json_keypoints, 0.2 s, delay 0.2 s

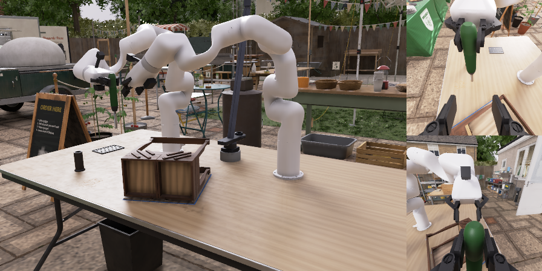R 484 -253 413, 18 98 -13, 98 -18 0, 29. L 486 -126 384, -7 -76 -64, -100 8 0, 58. Camera 1466 958 544, -77 -59 -23, -60 80 -3
{"right": {"points": [462.7, -369.8, 429.2, 459.7, -248.3, 413.3, 508.2, -257.2, 413.1]}, "left": {"points": [494.1, -34.3, 461.6, 447.1, -122.4, 384.5, 525.1, -129.0, 384.2]}}

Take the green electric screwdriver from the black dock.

{"right": {"points": [469.8, -328.3, 446.3, 470.6, -208.9, 430.7, 490.6, -210.7, 430.7]}, "left": {"points": [493.6, -34.7, 458.9, 446.9, -123.2, 381.9, 524.9, -129.7, 381.8]}}
